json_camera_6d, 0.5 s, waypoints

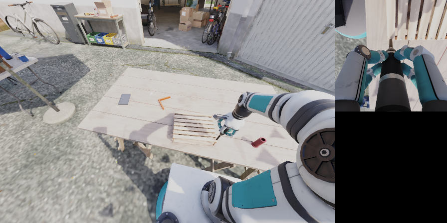R 346 111 674, -2 61 79, 86 -39 32, 29, tips 0 -22 145, 22 -7 145, 13 18 145, -13 18 144, -21 -7 145. Base. Head 13 51. Camera 1578, 0 -63 -78
{"arm": {"position": [0.346, 0.111, 0.674], "rotation": [-0.502, -0.690, 0.521, 0.865, -0.387, 0.319], "gripper": 0.029, "thumb": [0.000, -0.022, 0.145], "index": [0.022, -0.007, 0.145], "middle": [0.013, 0.018, 0.145], "ring": [-0.013, 0.018, 0.144], "little": [-0.021, -0.007, 0.145]}, "base": [0.000, 0.000, 0.000], "head": [0.224, 0.893]}

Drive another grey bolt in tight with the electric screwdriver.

{"arm": {"position": [0.345, 0.107, 0.677], "rotation": [-0.502, -0.690, 0.521, 0.864, -0.383, 0.326], "gripper": 0.014, "thumb": [0.003, 0.004, 0.129], "index": [-0.016, 0.010, 0.112], "middle": [-0.008, -0.017, 0.111], "ring": [0.009, -0.011, 0.117], "little": [0.009, 0.004, 0.123]}, "base": [0.000, 0.000, 0.000], "head": [0.224, 0.893]}
